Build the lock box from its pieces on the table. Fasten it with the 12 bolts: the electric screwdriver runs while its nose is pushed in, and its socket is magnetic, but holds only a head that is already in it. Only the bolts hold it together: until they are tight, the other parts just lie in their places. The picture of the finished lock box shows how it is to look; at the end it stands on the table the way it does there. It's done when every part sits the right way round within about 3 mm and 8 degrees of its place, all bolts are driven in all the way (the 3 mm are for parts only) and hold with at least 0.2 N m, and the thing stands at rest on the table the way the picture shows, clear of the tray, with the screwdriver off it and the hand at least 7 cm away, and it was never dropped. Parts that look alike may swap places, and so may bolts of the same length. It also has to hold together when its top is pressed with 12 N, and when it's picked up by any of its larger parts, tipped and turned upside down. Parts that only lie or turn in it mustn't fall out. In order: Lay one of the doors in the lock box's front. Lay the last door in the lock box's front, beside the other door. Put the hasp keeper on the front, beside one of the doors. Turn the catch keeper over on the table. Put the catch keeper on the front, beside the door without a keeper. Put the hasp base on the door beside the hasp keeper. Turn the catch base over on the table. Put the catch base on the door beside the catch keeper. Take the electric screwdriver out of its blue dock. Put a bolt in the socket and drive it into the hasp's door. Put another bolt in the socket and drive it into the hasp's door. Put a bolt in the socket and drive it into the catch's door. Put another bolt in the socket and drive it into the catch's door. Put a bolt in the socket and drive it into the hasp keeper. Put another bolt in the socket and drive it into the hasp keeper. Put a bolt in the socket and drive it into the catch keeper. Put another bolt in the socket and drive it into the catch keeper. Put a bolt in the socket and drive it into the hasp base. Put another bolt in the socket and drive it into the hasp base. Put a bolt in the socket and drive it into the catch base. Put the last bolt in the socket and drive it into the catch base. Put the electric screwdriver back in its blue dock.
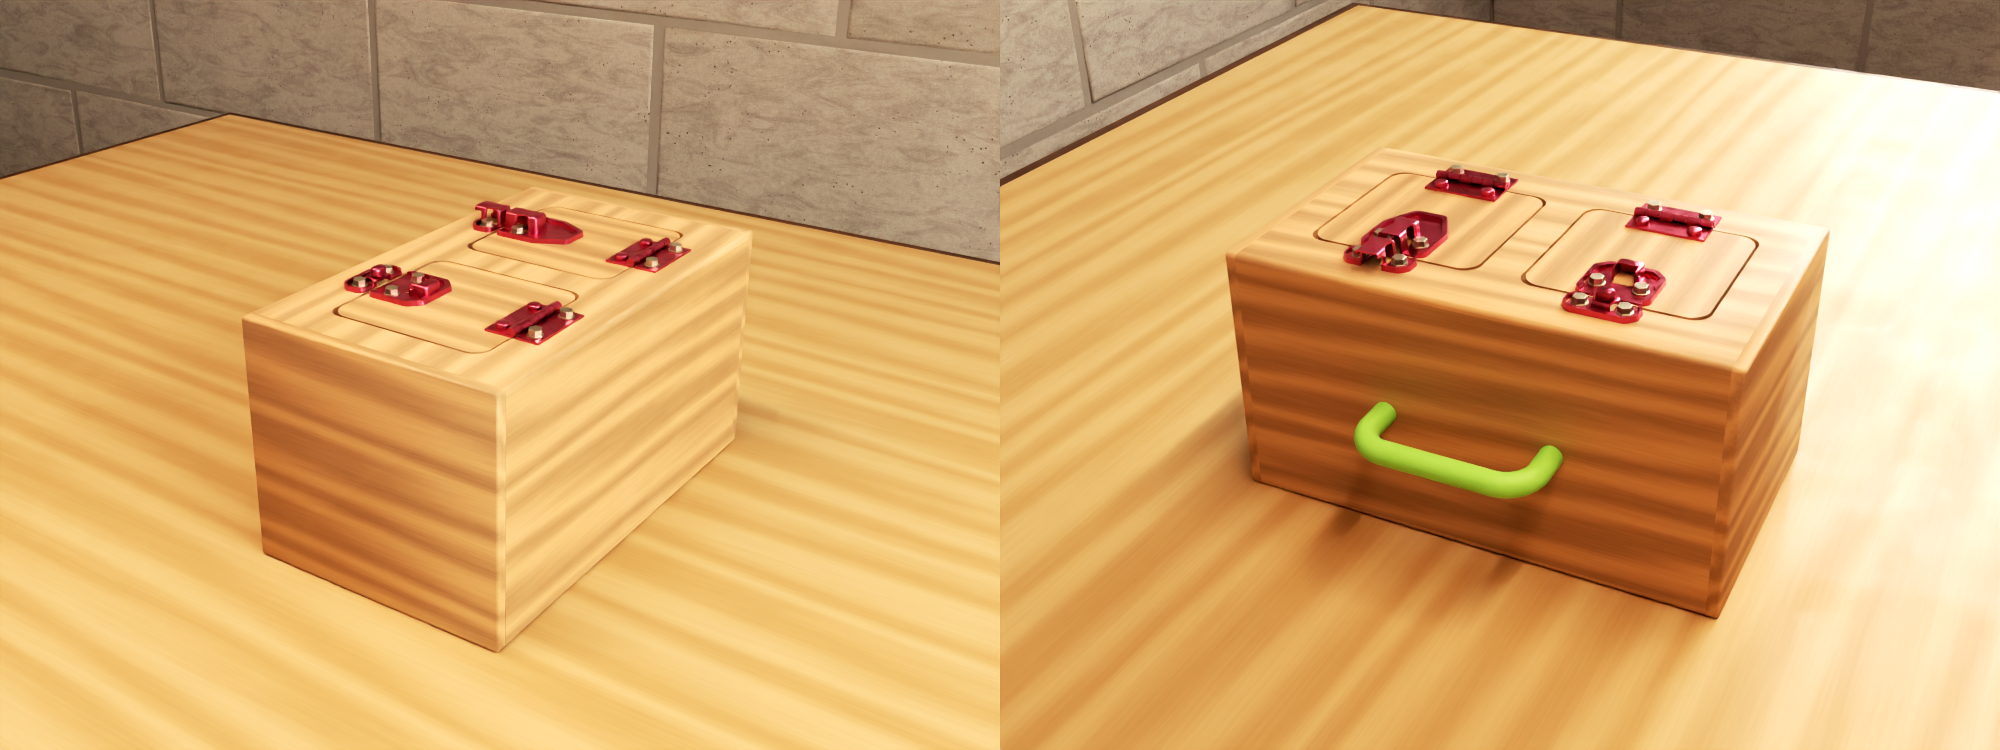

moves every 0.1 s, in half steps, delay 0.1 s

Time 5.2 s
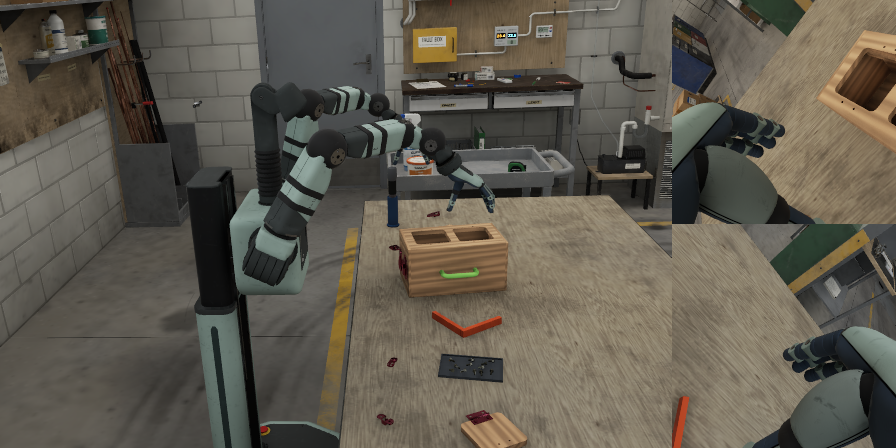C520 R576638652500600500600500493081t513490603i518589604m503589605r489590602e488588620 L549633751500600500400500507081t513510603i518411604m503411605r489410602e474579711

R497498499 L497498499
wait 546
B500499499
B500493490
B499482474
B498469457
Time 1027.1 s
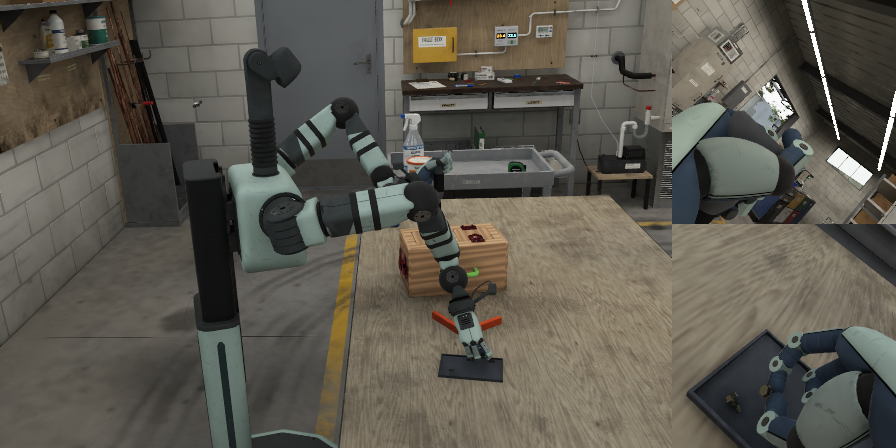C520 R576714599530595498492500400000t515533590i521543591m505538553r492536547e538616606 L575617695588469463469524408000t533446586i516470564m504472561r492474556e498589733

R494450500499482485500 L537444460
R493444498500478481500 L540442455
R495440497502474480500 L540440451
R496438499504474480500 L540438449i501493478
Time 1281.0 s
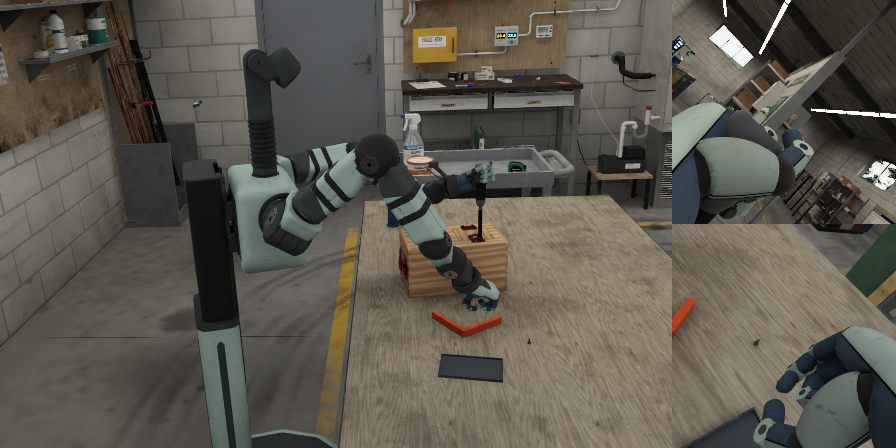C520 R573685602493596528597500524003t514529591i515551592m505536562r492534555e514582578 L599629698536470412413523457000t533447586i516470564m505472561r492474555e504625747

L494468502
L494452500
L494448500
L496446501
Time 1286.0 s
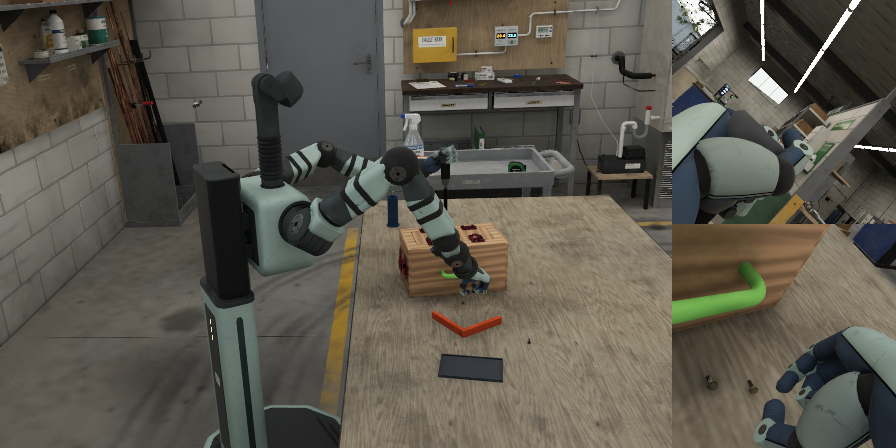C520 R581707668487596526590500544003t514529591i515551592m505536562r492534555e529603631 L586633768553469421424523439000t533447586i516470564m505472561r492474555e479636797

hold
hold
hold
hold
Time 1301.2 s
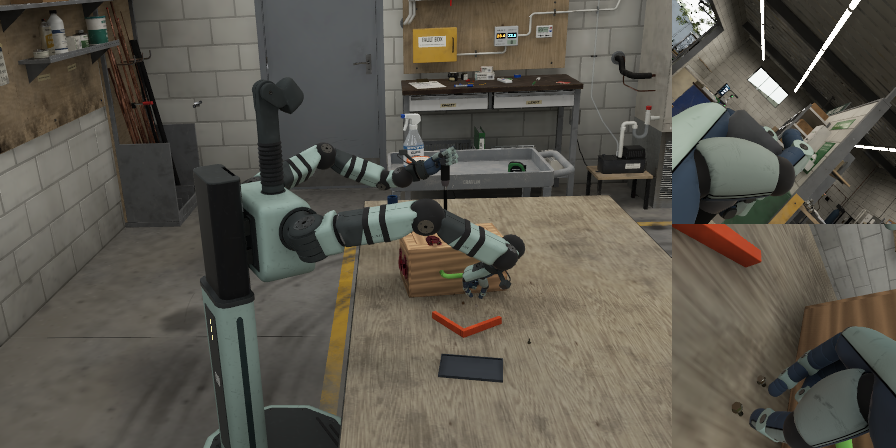C520 R585709672513594532407500537007t513526605i513553606m505536563r492534556e546637636 L586634768553469421424523439000t533447586i517470564m505472561r492474555e479636796

R498516507502502499500
R498520507502502499500 Lm500490484
R498520507500504500500
R498518507
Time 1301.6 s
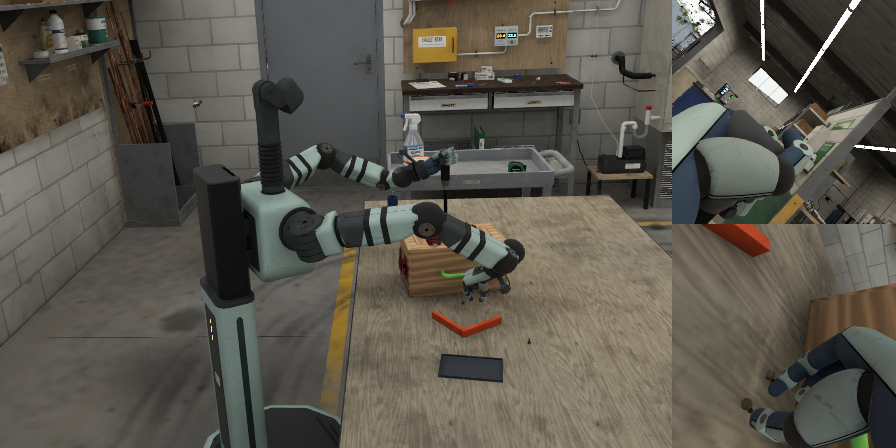C520 R586713673513594532408500539007t513526605i513553606m505536563r492534556e546640637 L586634768553469421424523439000t533447586i516470564m505472561r492474555e479636796

R498514507
R499510504
R499506503
hold
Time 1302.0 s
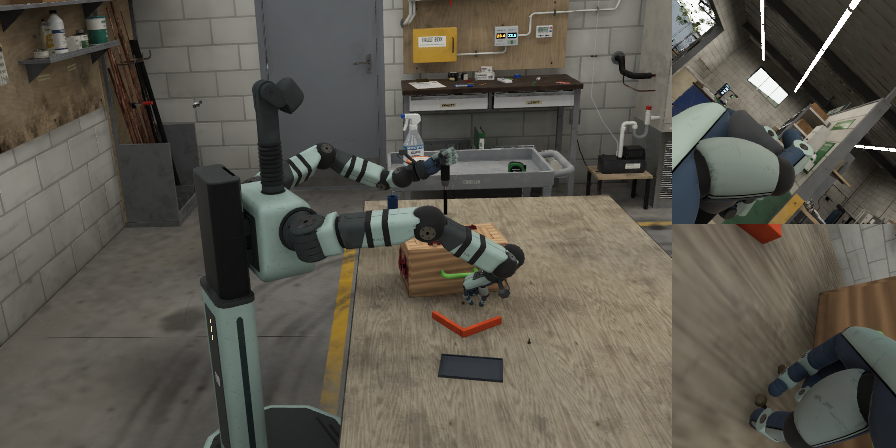C520 R586717675513594532408500540007t513526605i513553606m505536563r492534556e547643638 L586634768553469421424523439000t533447586i516470564m504472561r492474555e479636796

R496502501t500503500i500498500
Rt501505499i501495499m500500499r500500499
Rm500500497r500500497
Rt501505499i501495499
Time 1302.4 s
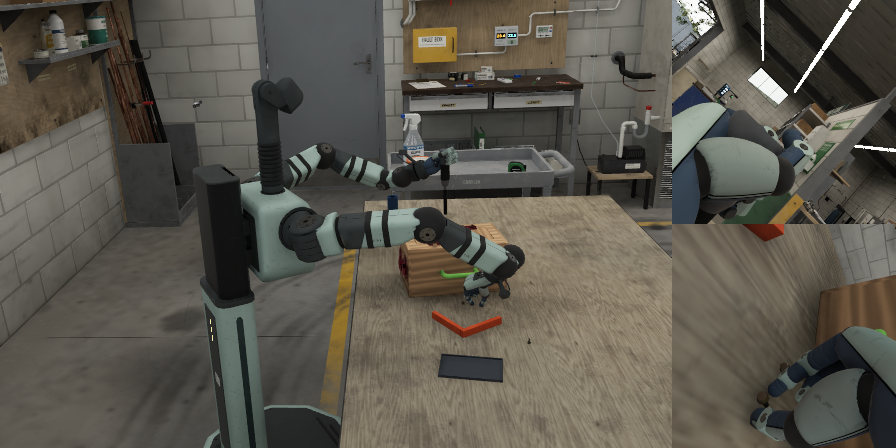C520 R586717675513594532408500540003t513528604i513551605m505537562r492534555e547643638 L586634768553469421424523439000t533447586i516470564m504472561r492474555e479636796

Rt500503499m500500497
Rm500500498r500500498
Ri501497499m500500498
Lr501489486
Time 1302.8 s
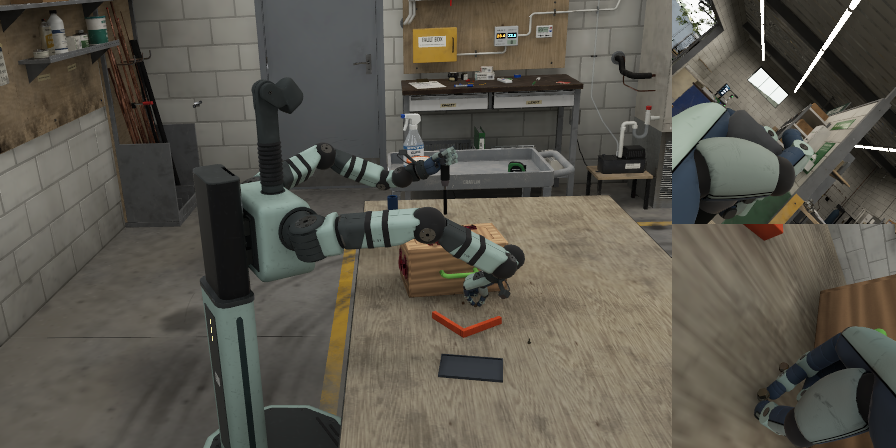C520 R586717675513594532408500540000t513532603i513549605m505537559r492534552e547643638 L586634768553469421424523439000t533447586i516470564m504472561r492474555e479636796

Ri500497499
Rr500501499
Lm501489485
R497500497500506500500
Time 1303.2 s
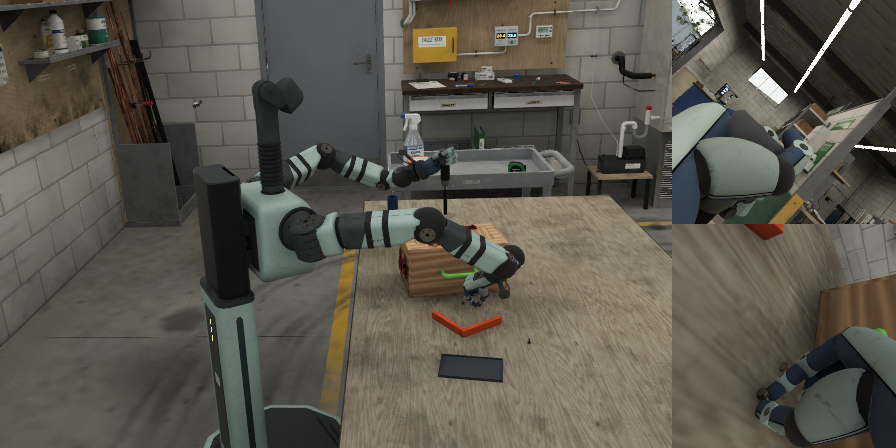C520 R586717675513594532408499540000t513532603i513548605m505537558r492535551e547643638 L586634768553469421424523439000t533447586i516470564m504472561r492474555e479636796

R496500495500512500500 Li501494478
R496500493499520498500
R495500491499526498500
R494500489500536500500
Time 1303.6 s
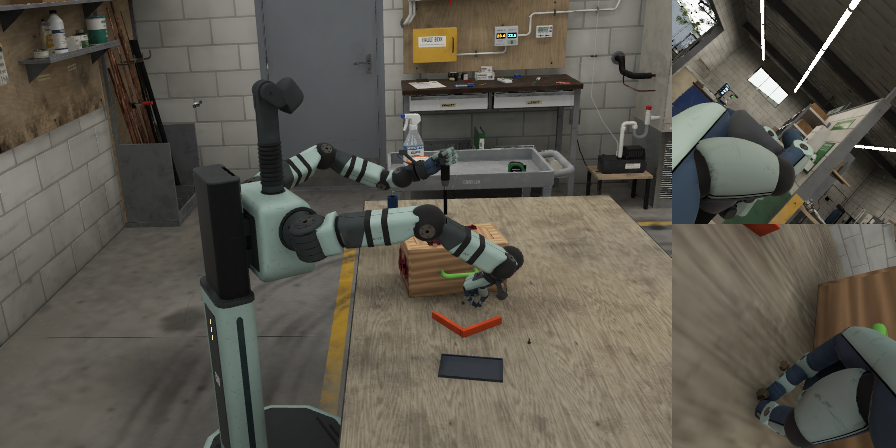C520 R587717674516594531412500547000t513532603i514547605m505537558r492535551e547640638 L586634768553469421424523439000t533447586i517470564m505472561r492474555e479636796

R496500487500542500500
R497500484500544500500
R497500484498544501500
R495500485498546501500
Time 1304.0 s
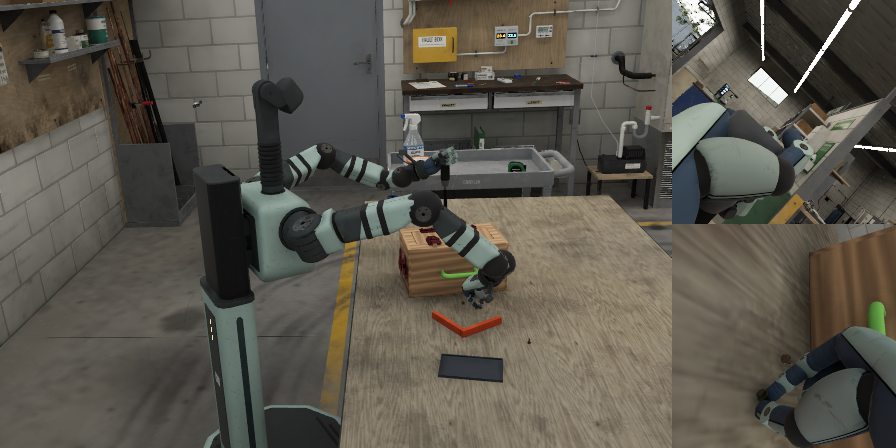C520 R587717672524594525429500570000t513532603i514547605m505537558r492535551e544631638 L586634768553469421424523439000t533447586i517470564m505472561r492474555e479636796

R496500487500544500500
R497500486500544500500e486470490
R497500486500542500500
R498500488500538500500t500499501i500501500m500500501r500499501
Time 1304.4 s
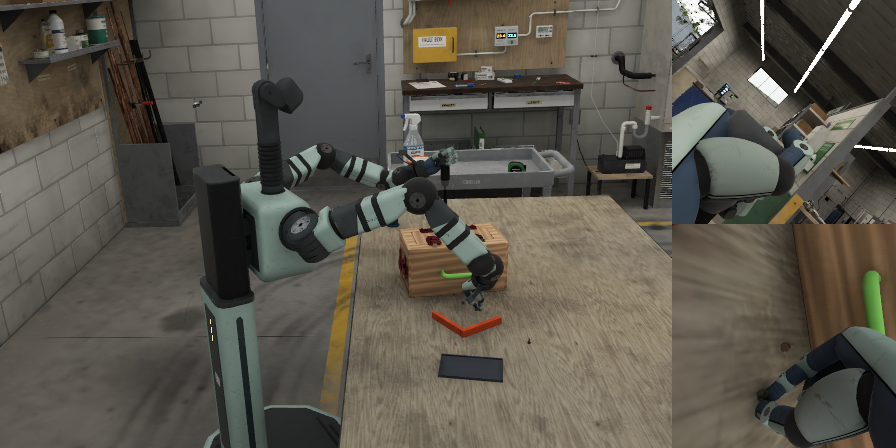C520 R587717669531594516456499590000t513532603i514547605m505537558r492535551e541623638 L586634768553469421424523439000t533447586i517470564m505472561r492474555e479636796

R497500492499530498500t500496501i500503500m500500502r500499503
R498500494497522499500t499494501i499505501m500499503r500499504 Lm500490484
R497500497498512501500t500495501m500499503r500500504
R497500499500506500500t500496501i499503501m500500502r500500502
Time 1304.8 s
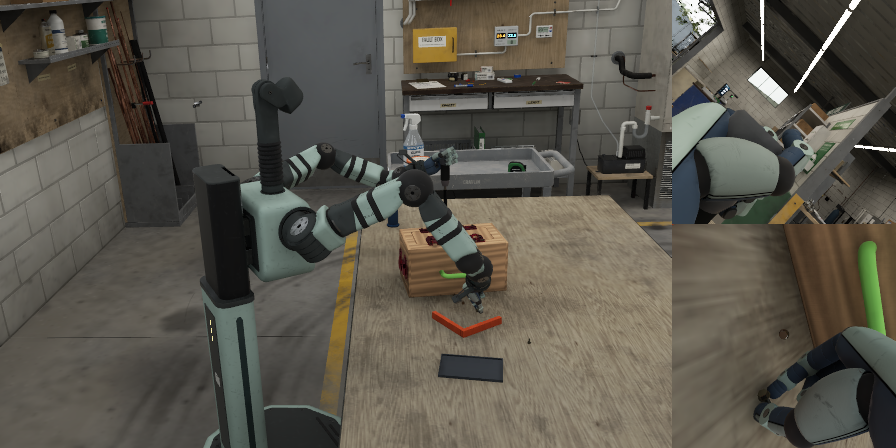C520 R586717667534594508477500597002t513529604i513550605m505536560r492534553e539618637 L586634768553469421424523439000t533447586i517470564m505472561r492474555e479636796

R498498501
R500492500i499503500m500501501
R500484500i500503500 Lm501490484
R499474498i500501500 Li500493478
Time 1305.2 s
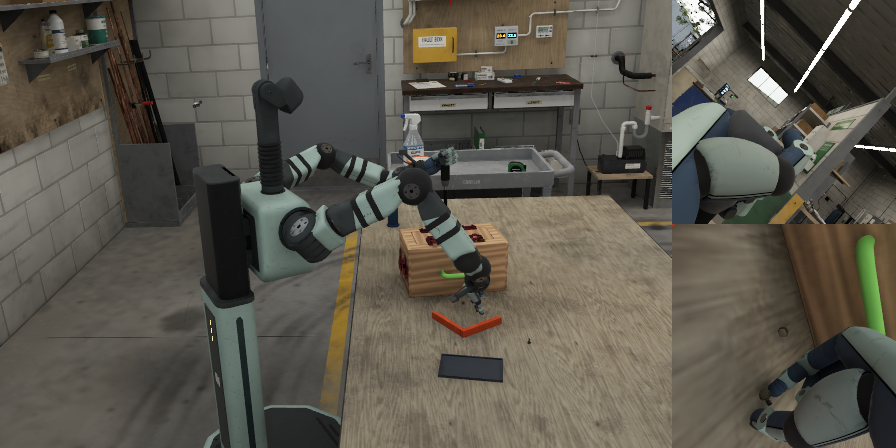C520 R587716666534594507480500598007t512526605i513553605m505536562r492534555e538617637 L586634768553469421424523439000t533447586i517470564m504472561r492474555e479636796

R497466497i500499500
R496466495t500501500
R496468495
R498476494
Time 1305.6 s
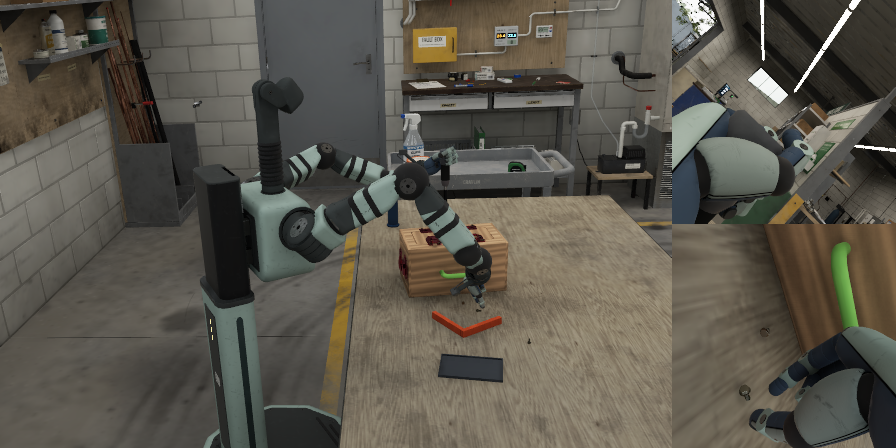C520 R587710665534594507480500598007t512526605i513553605m505537562r492534555e535612636 L586634768553469421424523439000t533447586i516470564m505472561r492474555e479636796

R499484496
R499492498
hold
hold
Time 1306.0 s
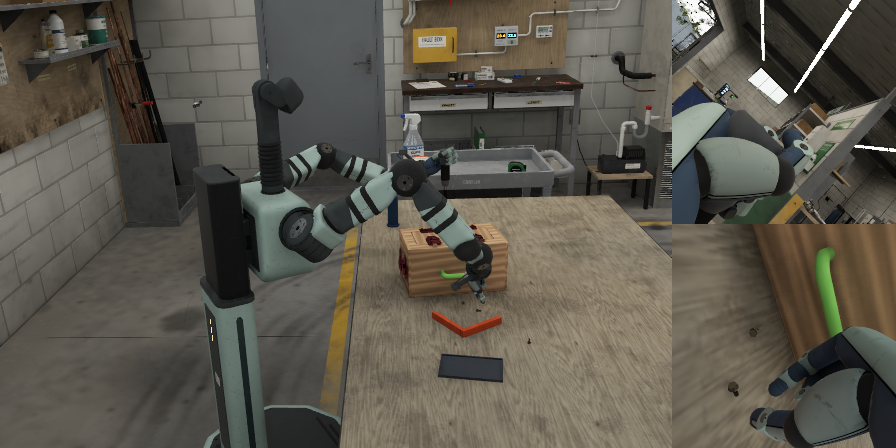C520 R587708664534594507480500598006t513526605i513553605m505537562r492534555e534611636 L586634768553469421424523439000t533447586i516470564m505472561r492474555e479636796

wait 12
R496494501500498500500
R491492503502492499500
R483492506501482497500
R471496508501470496500 Li501494478
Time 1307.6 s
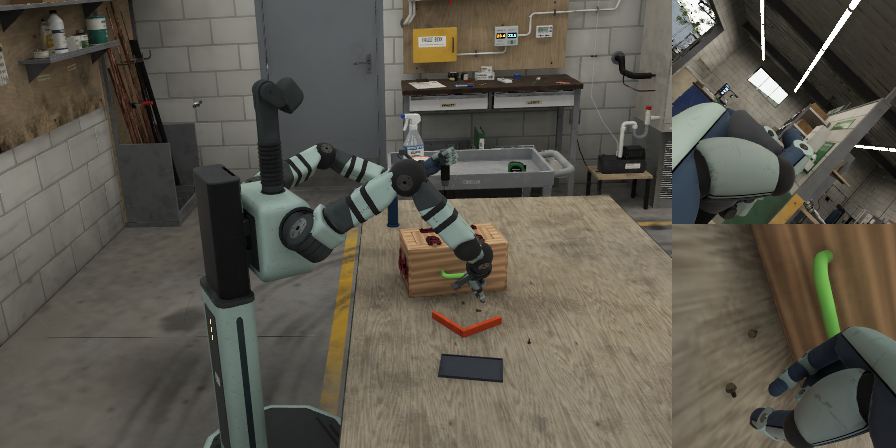C520 R586707665534594509476499597006t513526605i513553605m505537562r492534555e534611636 L586634768553469421424523439000t533447586i516470564m505472561r492474555e479636796

R457496510501456491500
R449496513505444490500
R446498514508438491500
R449500513508436491500
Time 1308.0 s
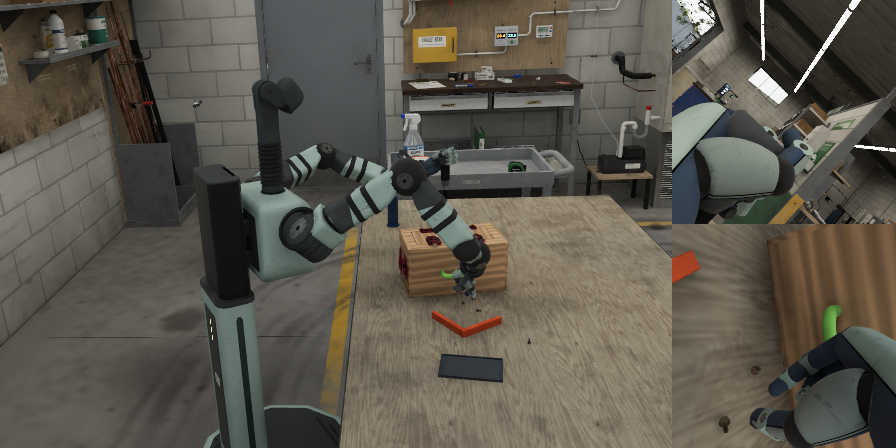C520 R579706667535592520449500586006t513526605i513553605m505537562r492534555e535611637 L586634768553469421424523439000t533447586i517470564m505472561r492474555e479636796

R462502513508436493500
R482502515508436493500
R503506516509438495500
R520508516509442497500
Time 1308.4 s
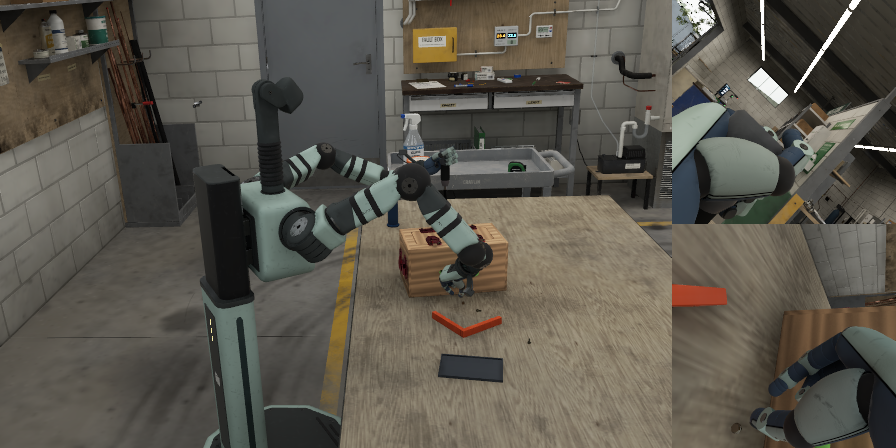C520 R571707671523587542412500548006t513526605i513553605m505537562r492534555e540619639 L586634768553469421424523439000t533447586i517470564m505472561r492474555e479636796

R528512514508454497500 Lm500490483
R527512510506470498500
R515508508504484499500
R504506505502492499500
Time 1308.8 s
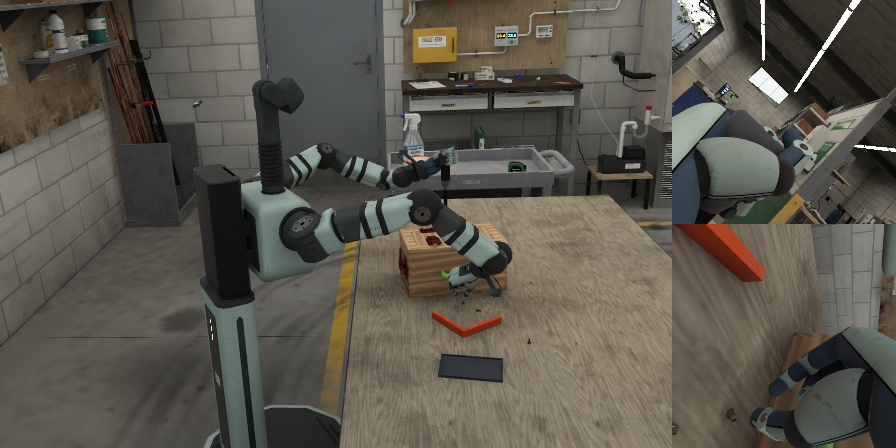C520 R576709674511585551402499521006t513526605i513553605m505537562r492534555e544632636 L586634768553469421424523439000t533447586i517470564m504472561r492474555e479636796

R497502505
hold
hold
hold
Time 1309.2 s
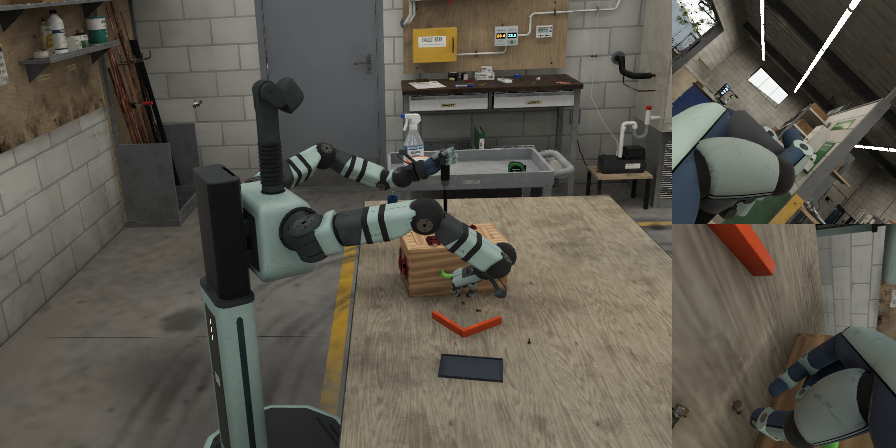C520 R577710675509585553402499518006t513526605i513553605m505537562r492534555e545636635 L586634768553469421424523439000t533447586i516470564m504472561r492474555e479636796

Li500493478
hold
Lm501490484
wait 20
Li501494478
hold
hold
hold
hold
hold
hold
Lm500490484
hold
hold
hold
hold
Lr501489487
hold
hold
hold
hold
hold
Li500493478
hold
hold
hold
hold
Lm501490484
hold
hold
hold
R496502501
R496504506
R496510508499500498500
R497514509
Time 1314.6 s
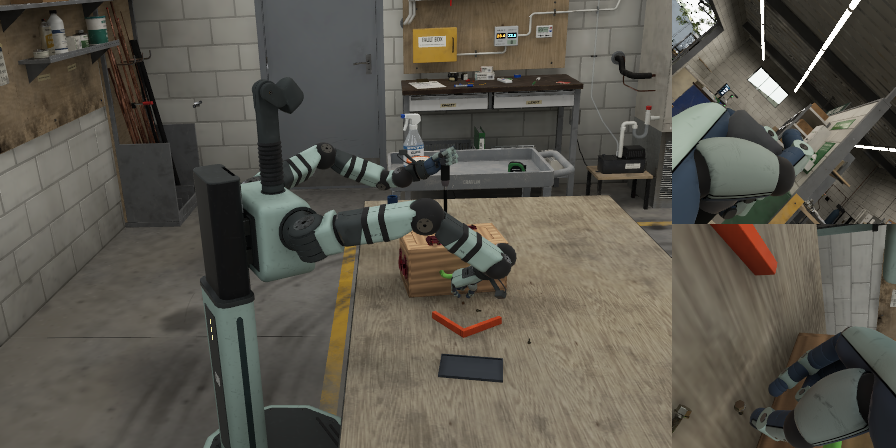C520 R577711676509585553402499518006t513526605i513553605m505537562r492534555e545636636 L586634768553469421424523439000t533447586i516470564m505472561r492474555e479636796

R497516511
R497516511
R497516509
R499512509
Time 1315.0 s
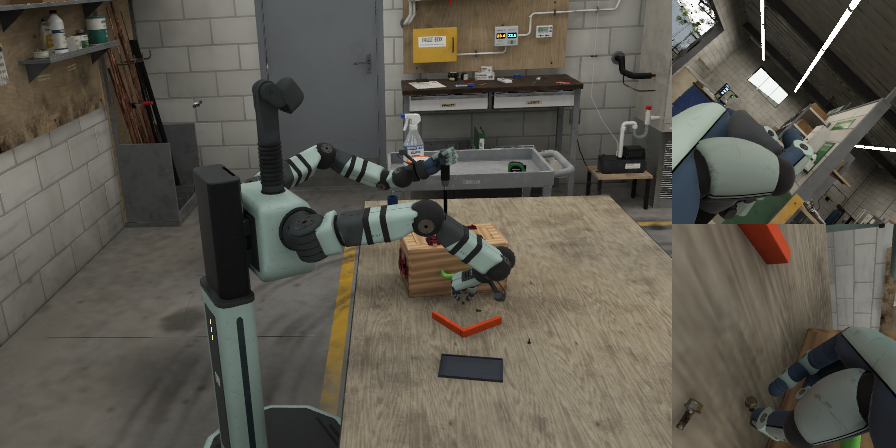C520 R578715678510585552402500518006t513526605i513553605m505537562r492534555e546639638 L586634768553469421424523439000t533447586i516470564m505472561r492474555e479636796

R498508507
R496506506 Lm501489485
R495504504
R495502504t500502500i500499500
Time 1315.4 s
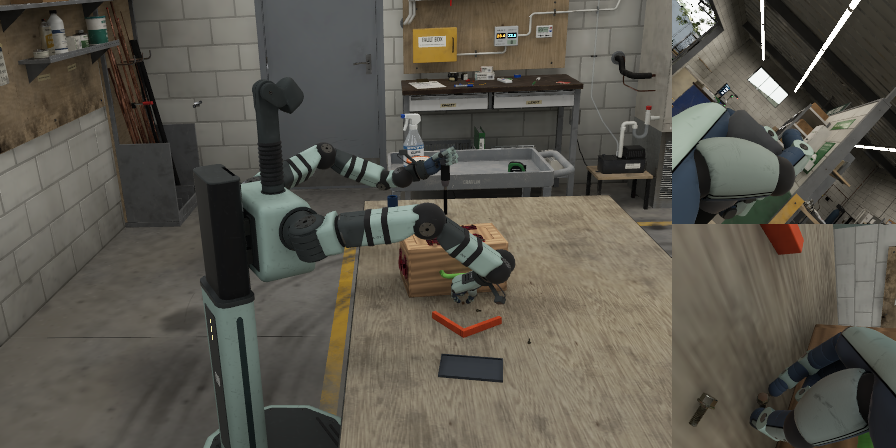C520 R578717679510585552402500518006t513526605i513553605m505537562r492534555e547640638 L586634768553469421424523439000t533447586i516470564m505472561r492474555e479636796

Rt500503499i500498499 Lr501489486
Rt501506498i501496499m500500498r500500499 Li501494478
Ri501496499m500500497r500500497
hold
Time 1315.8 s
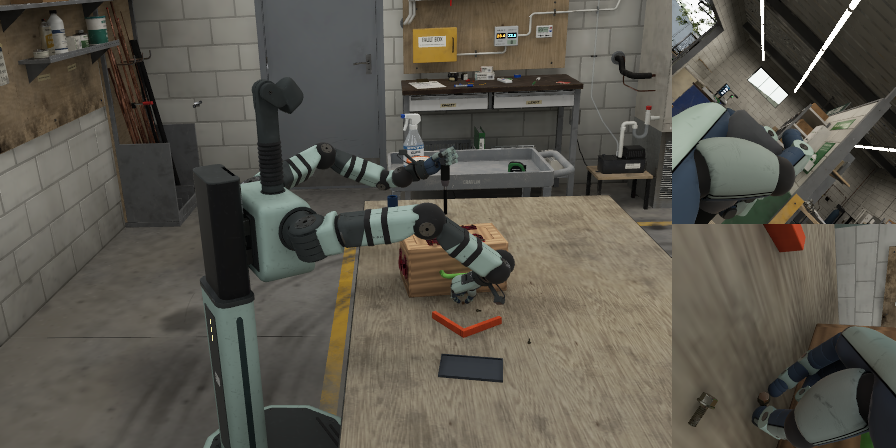C520 R578717680510585552402500518003t512529604i513551605m506537562r492534555e547640639 L586634768553469421424523439000t533447586i516470564m505472561r492474555e479636796

Rm500500497 Lm500490484
Rt500501500r500501498
hold
hold
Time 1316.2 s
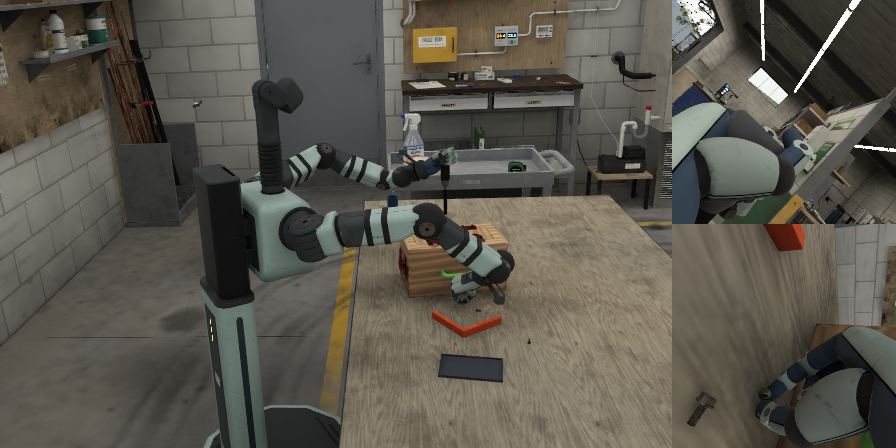C520 R578717680510585552402500518000t513532603i513550605m506537558r492534552e547640639 L586634768553469421424523439000t533447586i517470564m505472561r492474555e479636796

R495500497500504500500
R494502496500510500500
R493500492500520500500
R492500488500528500500m500500499
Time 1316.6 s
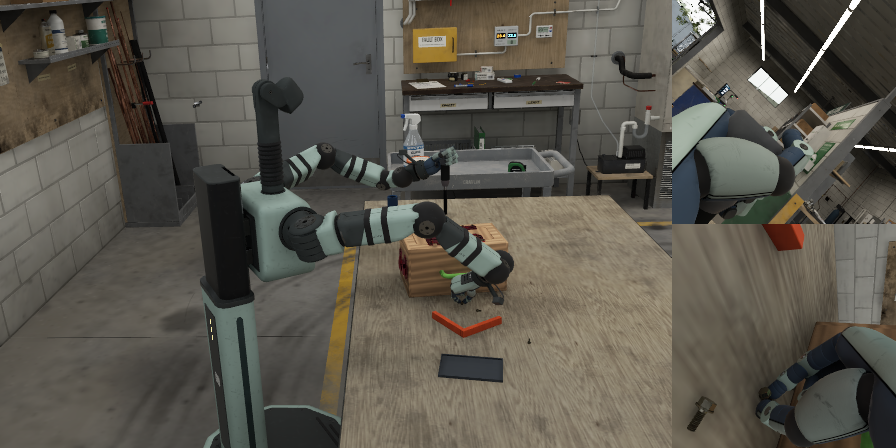C520 R578717679511584552402500521000t513533603i513549604m506537558r492535551e547639639 L586634768553469421424523439000t533447586i517470564m504472561r492474555e479636796

R490500484500536500500
R489500480498542501500
R489500479497546499500
R489502479499546498500
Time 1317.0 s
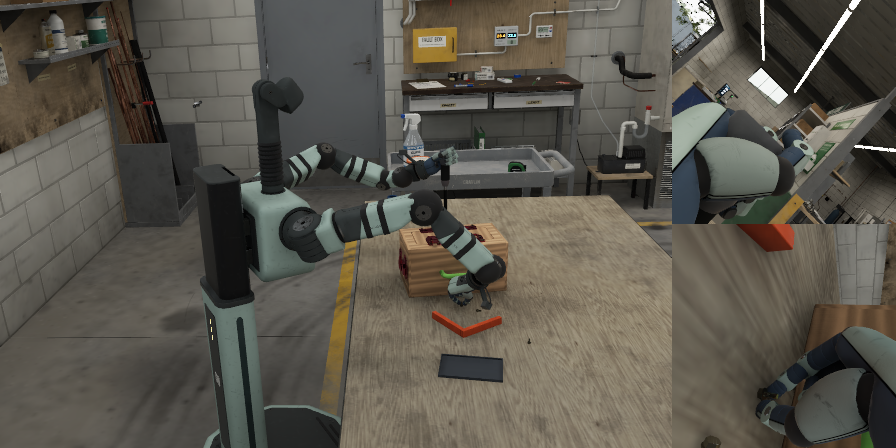C520 R577717676525585547413500548000t513533603i514549604m506537557r492535551e544628640 L586634768553469421424523439000t533447586i517470564m504472561r492474555e479636796

R489502480500544500500e485466488
R489502480498546501500
R492500482498546501500i500499500
R492500482500546500500 Li500493478
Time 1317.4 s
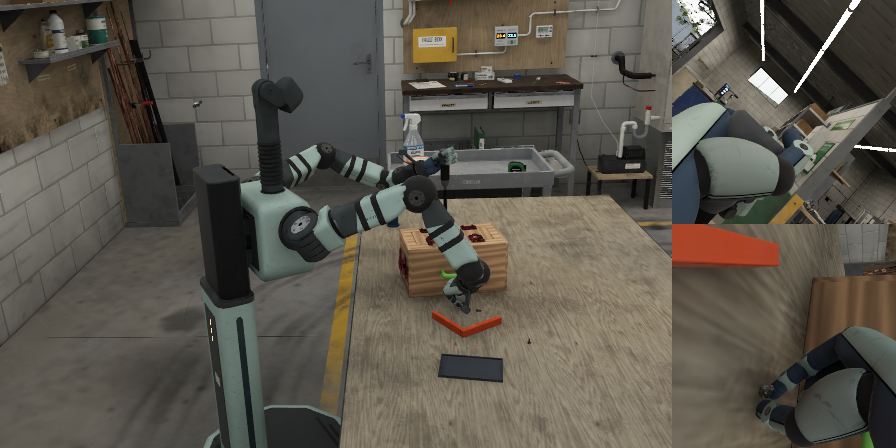C520 R575717673538584538430500571000t513533603i513549604m506537557r492535551e541622638 L586634768553469421424523439000t533447586i517470564m504472561r492474555e479636796

R499498503500490500500
hold
Ri500499500
Lm501490484
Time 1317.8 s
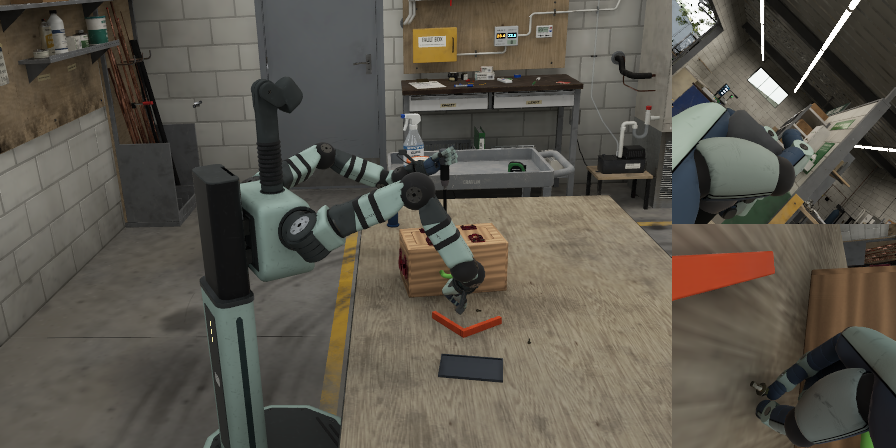C520 R575717672539585536433500574000t513533603i513548604m506537557r492535551e540621638 L586634768553469421424523439000t533447586i516470564m504472561r492474555e479636796

hold
Rt500501500
R497500497500510500500i500499500
R491502486500542500500
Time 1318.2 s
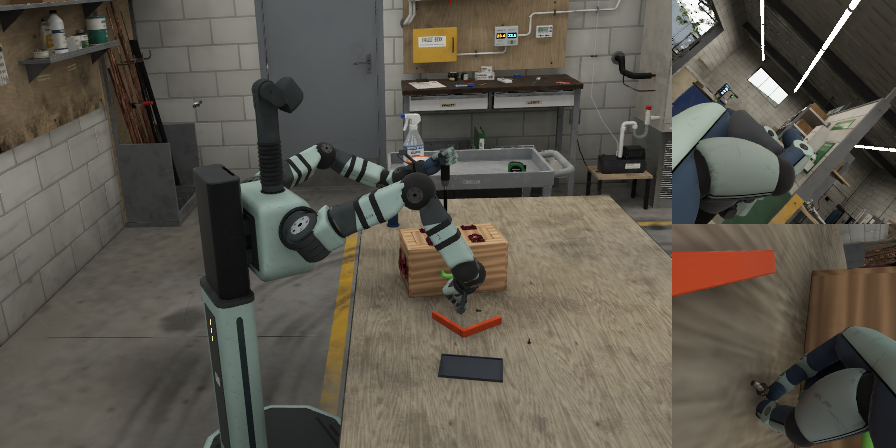C520 R575717672539585536433500574000t513533603i513548605m506537557r492535551e540621638 L586634768553469421424523439000t533447586i516470564m505472561r492474555e479636796

R487502473500568500500
R487504473499562498500t500498501i500499500m500500502r500499501
R493504479500542500500t500495501i500502500m500499503r500499503
R496504487498526501500t500493501i500503500m500499504r500499504 Lt495490494
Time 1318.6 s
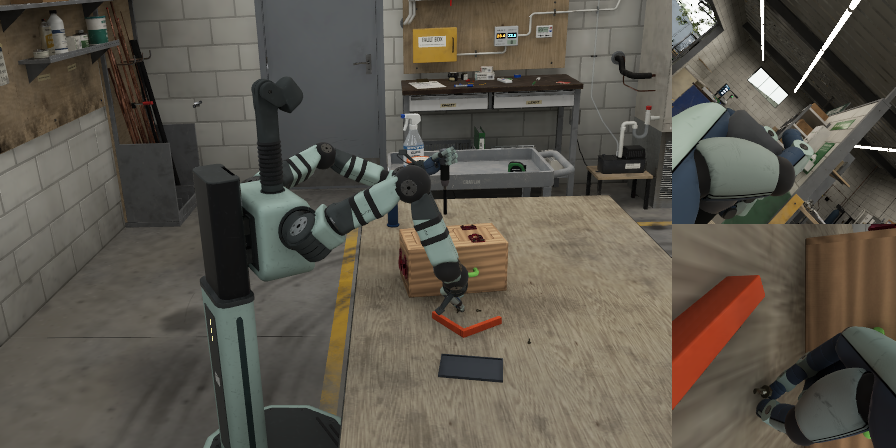C520 R574717668550584520464500593000t513533603i513549605m506537557r492535551e537615636 L586634768553469421424523439000t533447586i516470564m505472561r492474555e479636796

R497502491498516501500
R498502494498508501500r500500502
R499500496m500501501
R499494496
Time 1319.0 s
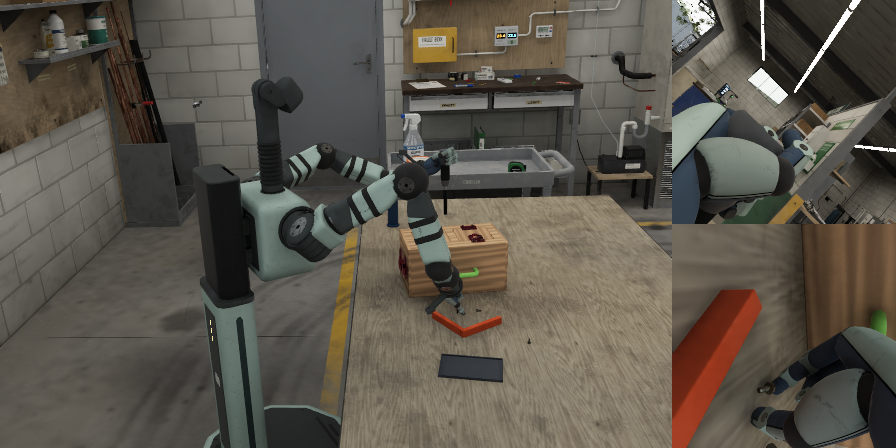C520 R574717666552584513476500597006t513527604i512555606m506536561r492534555e536614635 L586634768553469421424523439000t532447586i516470564m505472561r492474555e479636796

R499488498497500503500i501497499 Lt496490494
R499480498497500511500
R501476497496500518500
R503474497492500528500i499501500
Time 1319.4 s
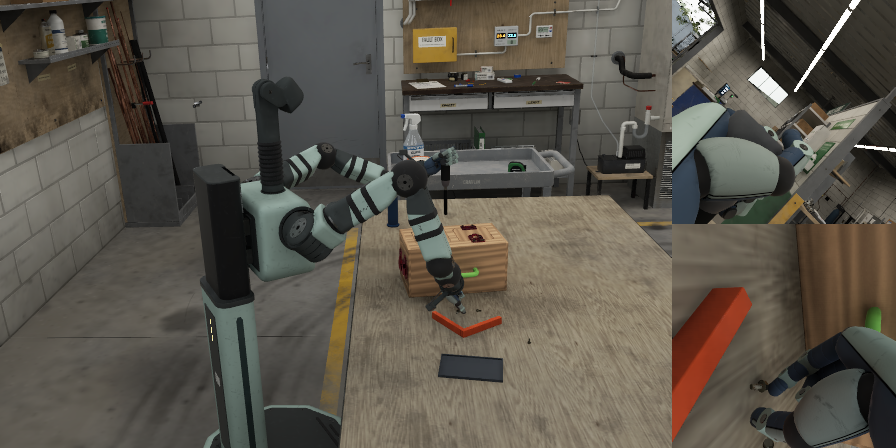C520 R574715666547588511477500597006t513526604i513552605m506537562r492534555e534610637 L586634768553469421424523439000t533447586i516470564m505472561r492474555e479636796

R504474499491500535500
R503476497490500539500
R503478497491500541500 Li501494478
R501482497489500537500
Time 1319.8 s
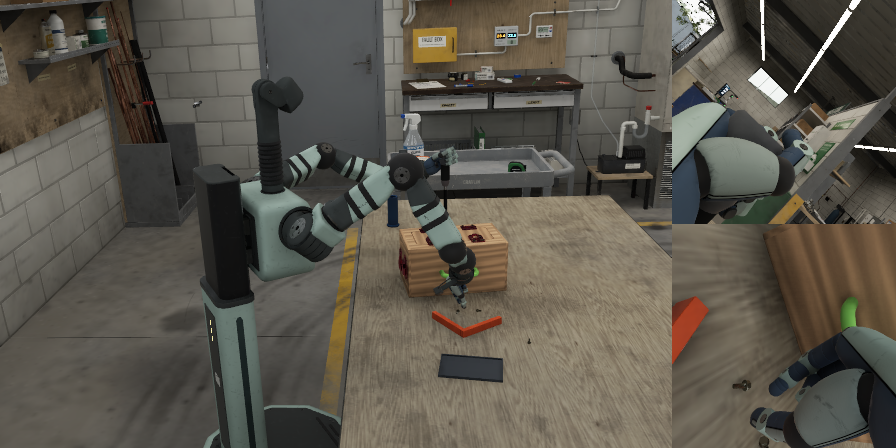C520 R574710665523597505477500597006t513526604i513553605m506537562r492534555e534609639 L586634768553469421424523439000t533447586i516470564m505472561r492474555e479636796

R501486496491500530500
R499490498494500521500 Lm500490483
R499492498496500514500
hold
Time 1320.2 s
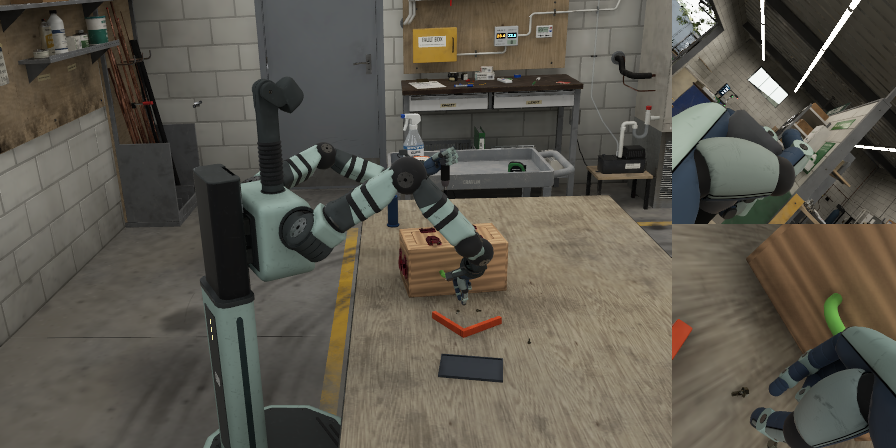C520 R574708664504600500477501597006t513526604i513553605m506537562r492534555e535611639 L586634768553469421424523439000t533447586i517470564m505472561r492474555e479636796

hold
hold
hold
hold
hold
hold
hold
Lm501490484
hold
hold
hold
hold
Li500493478
Lt496490494
hold
hold
hold
hold
hold
hold
hold
hold
hold
hold
hold
hold
hold
Lm500490484
hold
hold
hold
hold
hold
hold
hold
Li501494478
hold
Lm501490484
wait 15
Li500493478
hold
hold
hold
hold
Rt500498501i500503501
Rt500489502i499513502
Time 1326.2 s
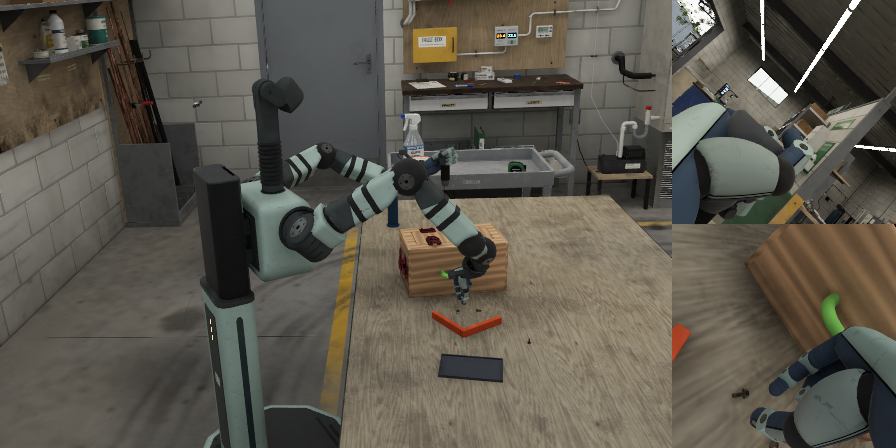C520 R574707664501600499476501597007t513526604i513553605m506537562r492534555e535612638 L586634768553469421424523439000t533447586i516470564m505472561r492474555e479636796

Rt500476501i499525501
Rt500469499i500530498
Rt500473497i501524497
hold
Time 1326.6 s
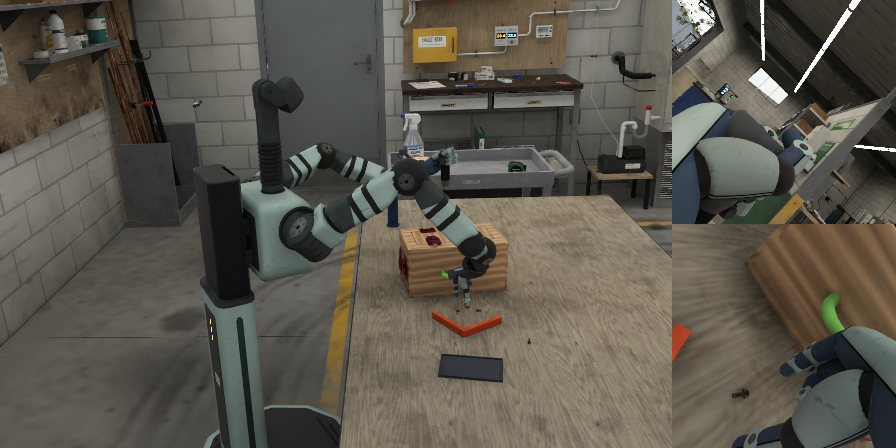C520 R574707664501600499476501597046t513500606i512581606m506537562r492534555e535612638 L586634768553469421424523439000t533447586i516470564m505472561r492474555e479636796

hold
hold
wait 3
Rt500501501i500498501
R501500502501500502500t500505501i500495501
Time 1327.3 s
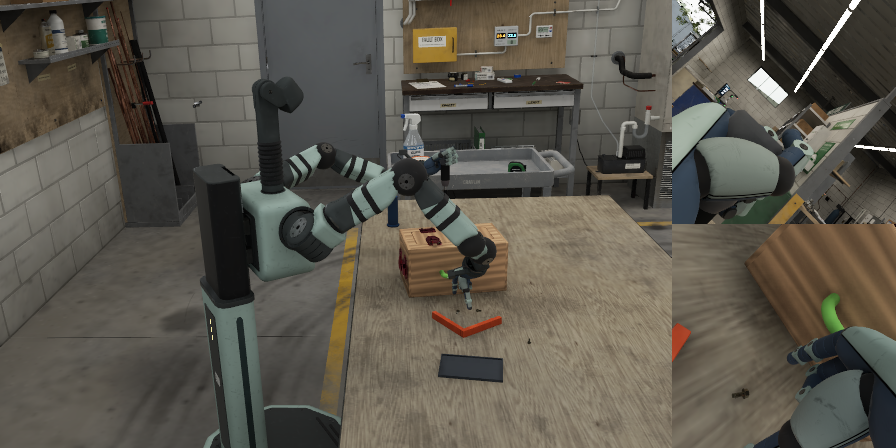C520 R574707664501600499476501597061t512489603i513589604m506537562r492534555e535612638 L586634768553469421424523439000t533447586i516470564m505472561r492474555e479636796

R503502503501500504500t500508501i500492501
R508504504500500506500t500510498i499490496
R514506504498500507500t500510494i499491491
R519508506497500509500i500493489
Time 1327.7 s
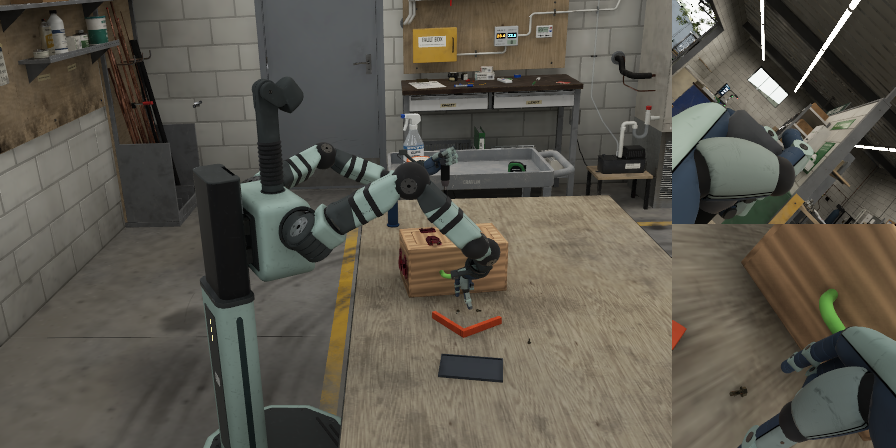C520 R576709665497600499476500597043t512500602i512575603m506537562r492534555e537615637 L586634768553469421424523439000t533447586i516470564m505472561r492474555e479636796

R522508508496500512500i501495488
R522508508496498514500i501493493 Li501494478
R523510507498498513500t499496491i501491496
R523510507497500511500t499500488i501490499 Lm500489485
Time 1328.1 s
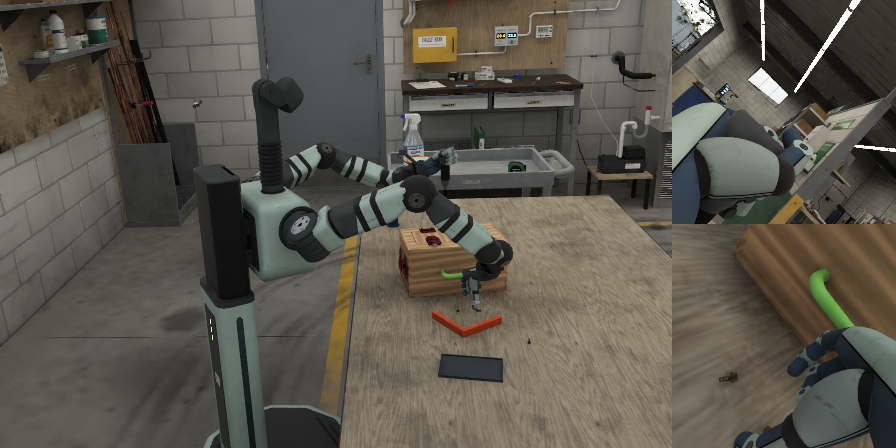C520 R581711666488599497475500597034t513506602i513568592m506537562r492534555e540622636 L586634768553469421424523439000t533447586i517470564m505472561r492474555e479636796

R523510505497500511500t500505491i501489500
R522510508497500511500t500508494i501489501
R521510506496500512500t501510497
R519506506497500511500t501510499
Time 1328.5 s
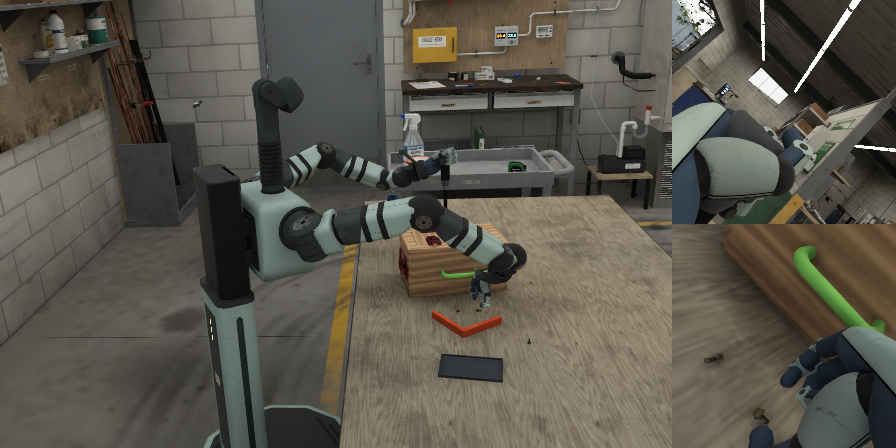C520 R587713667478597494475500597020t513513591i515554592m506537562r492534555e545637634 L586634768553469421424523439000t533447586i517470564m504472561r492474555e479636796

R516504505499500509500t501510499i500497499
R511502503498500507500t501509499
R505502503t501509500
R501500502t500498499i500497499
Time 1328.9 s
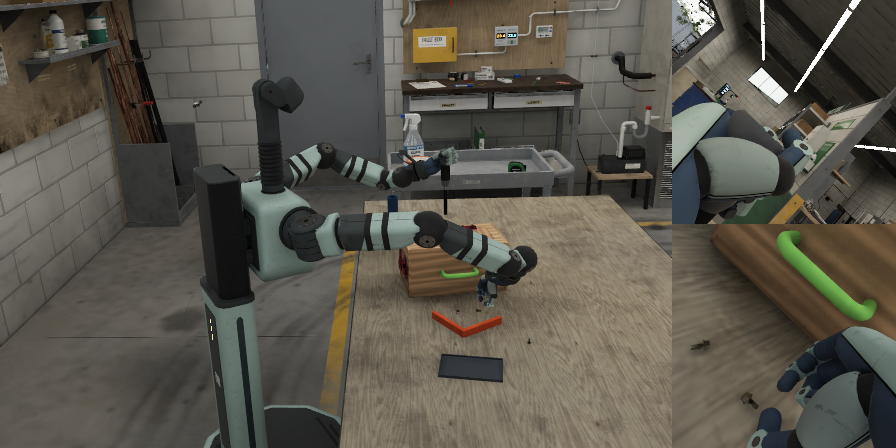C520 R590715668472596493475499597007t514525590i515551591m506537562r492534555e547645634 L586634768553469421424523439000t533447586i517470564m504472561r492474555e479636796

R496498501500500500500t500498499i501496499m500500498r500500498 Lm501490484
Rt500498499m500500497
Rr500500497
Rt500501500m500500497
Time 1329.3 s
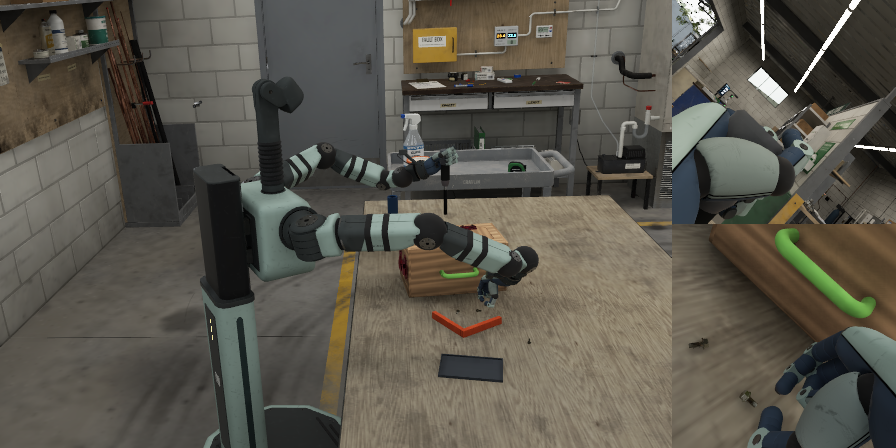C520 R590715668472596494475499597006t514523590i516547591m506537559r492534553e547645634 L586634768553469421424523439000t533447586i517470564m505472561r492474555e479636796

Rt500501500r500500498
Rm500500497r500500498
Rt500501500
Rr500501498
Li500493478
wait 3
R493502498500498500500
